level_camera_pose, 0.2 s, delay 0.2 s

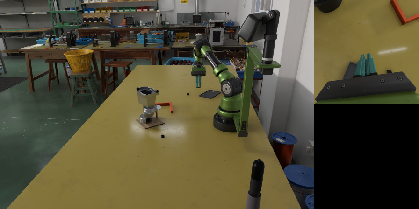R 257 554 1601, -6 85 -52, -99 3 17, 6. Camera 648, -1 39 92, 100 4 0
R564639650494585448401503517006

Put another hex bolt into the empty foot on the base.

R548630634494570429401504513000
